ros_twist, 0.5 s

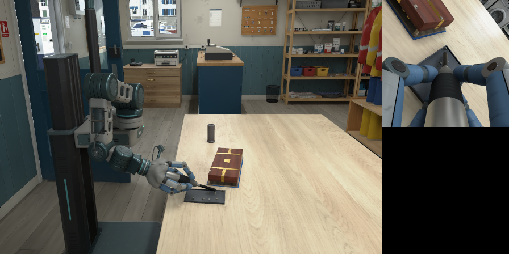R 407 -400 815, 89 12 -44, 14 -99 -1, 25, tips 0 -27 155, 28 0 156, 0 17 156, -16 0 156. Base. Camera 430 -1495 1374, -1 95 -30, 100 1 -1

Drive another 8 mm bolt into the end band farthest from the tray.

twist: {linear: {x: 0.035, y: 0.009, z: -0.014}, angular: {x: 0.00, y: 0.00, z: 0.00}}
gripper: {position: 0.010}
thumb: {thumb_x: 0.000, thumb_y: 0.000, thumb_z: 0.000}
index: {index_x: 0.002, index_y: 0.000, index_z: 0.000}
middle: {middle_x: 0.000, middle_y: 0.000, middle_z: 0.000}
ring: {ring_x: 0.000, ring_y: 0.000, ring_z: 0.000}
cmd_vel: {linear: {x: 0.000, y: 0.000}, angular: {z: 0.000}}
